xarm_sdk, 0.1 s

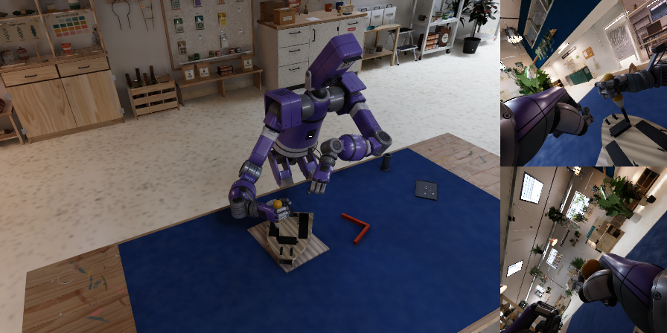R 483 -383 234, 19 97 12, 98 -20 9, 0, tips 36 63 103, 20 35 71, 5 34 70, -9 31 66. L 469 -279 222, 18 -37 -91, -69 62 -38, 0, tips 35 -65 102, 21 -42 64, 5 -40 64, -10 -38 58. Base. Camera 1388 -956 1104, -77 34 -54, 44 90 -5
right.set_servo_cartesian([482.5, -382.6, 234.4, 38.4, -81.5, -139.8])
right.set_gripper_position(0)
right.move_thumb(36.0, 62.9, 102.8)
right.move_index(19.8, 35.2, 71.3)
right.move_middle(5.4, 34.1, 70.3)
right.move_ring(-9.0, 30.6, 65.7)
left.set_servo_cartesian([468.8, -279.5, 221.8, -157.1, -8.4, -135.6])
left.set_gripper_position(0)
left.move_thumb(34.7, -64.6, 102.2)
left.move_index(21.0, -42.3, 63.8)
left.move_middle(5.2, -40.0, 63.9)
left.move_ring(-10.3, -38.1, 58.3)
base.move(0.0, 0.0, 0.0)

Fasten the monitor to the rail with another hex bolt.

right.set_servo_cartesian([482.6, -382.4, 231.8, 37.4, -81.5, -138.7])
right.move_thumb(34.2, 65.6, 101.4)
right.move_index(21.0, 44.0, 57.5)
right.move_middle(5.7, 44.0, 59.2)
right.move_ring(-9.4, 40.4, 53.0)
left.set_servo_cartesian([469.4, -279.5, 221.5, -157.2, -8.4, -135.5])
left.move_thumb(34.6, -65.3, 101.9)
left.move_index(21.1, -42.1, 64.6)
left.move_middle(5.3, -40.4, 64.0)
left.move_ring(-10.4, -38.2, 59.1)
base.move(0.0, 0.2, 0.0)
